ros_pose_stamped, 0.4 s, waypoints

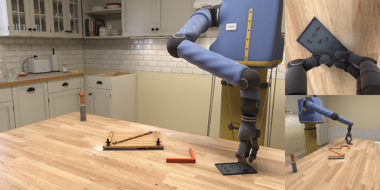R 731 184 32, 0 0 -100, -98 19 0, 12, tips 0 -18 159, 15 16 160, -15 17 160. Base. Camera 1840 362 523, -83 -52 -19, -53 85 0
pose: {position: {x: 0.7306, y: 0.1838, z: 0.0318}, orientation: {x: -0.637, y: 0.771, z: -0.001, w: 0.000}}
gripper: {position: 0.0119}
thumb: {thumb_x: 0.0000, thumb_y: -0.0179, thumb_z: 0.1586}
index: {index_x: 0.0152, index_y: 0.0161, index_z: 0.1605}
middle: {middle_x: -0.0152, middle_y: 0.0168, middle_z: 0.1603}
base: {forward: 0.0000, left: 0.0000, turn_left: 0.000}

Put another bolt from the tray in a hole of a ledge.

pose: {position: {x: 0.7289, y: 0.1711, z: 0.0095}, orientation: {x: -0.640, y: 0.768, z: -0.001, w: 0.000}}
gripper: {position: 0.0122}
thumb: {thumb_x: 0.0000, thumb_y: -0.0183, thumb_z: 0.1591}
index: {index_x: 0.0152, index_y: 0.0160, index_z: 0.1602}
middle: {middle_x: -0.0152, middle_y: 0.0170, middle_z: 0.1602}
base: {forward: 0.0000, left: -0.0002, turn_left: 0.000}
